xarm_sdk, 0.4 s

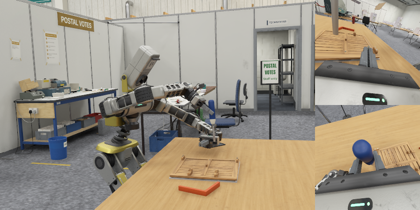R 558 53 268, 76 15 -63, 24 -97 7, 33. L 488 54 82, 0 -100 -4, -100 0 0, 2. Base. Camera 1326 -1593 529, -56 82 -12, 83 56 -4
right.set_servo_cartesian([558.2, 52.5, 268.4, 173.7, -50.8, 19.0])
right.set_gripper_position(253)
left.set_servo_cartesian([488.3, 53.6, 81.5, 178.4, -87.7, -88.7])
left.set_gripper_position(19)
base.move(0.0, 0.0, 0.0)

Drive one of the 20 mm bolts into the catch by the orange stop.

right.set_servo_cartesian([494.0, 45.4, 275.4, 179.5, -46.8, 15.3])
right.set_gripper_position(182)
left.set_servo_cartesian([488.3, 53.7, 81.5, 178.3, -87.7, -88.5])
left.set_gripper_position(38)
